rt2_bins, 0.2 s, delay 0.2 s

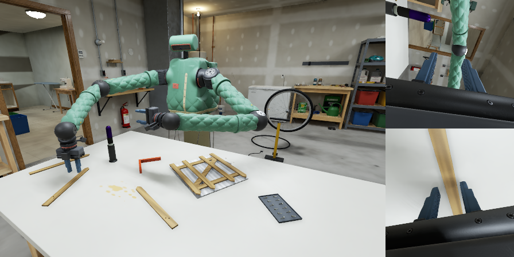R 1007 -94 52, 1 0 -100, -45 89 0, 38. L 748 121 300, 0 -100 0, 0 0 100, 46. Base. Camera 1441 839 539, -83 -47 -31, -49 87 0

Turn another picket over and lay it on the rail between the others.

0 128 128 117 128 128 128 168 128 128 128 128 128 128 149 128 128 128
